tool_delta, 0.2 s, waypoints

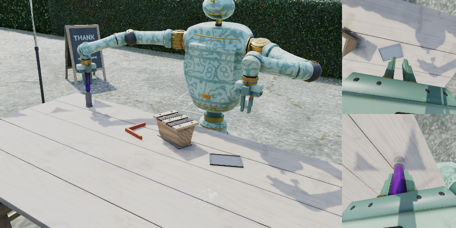R -502 537 1789, 0 100 0, 81 0 59, 28. L 347 454 1207, 0 100 0, 85 0 -53, 20. Base. Camera 692, 2 38 93, 100 -4 0

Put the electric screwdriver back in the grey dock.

R500500500500500500472 L500500500500500500501 B500500500
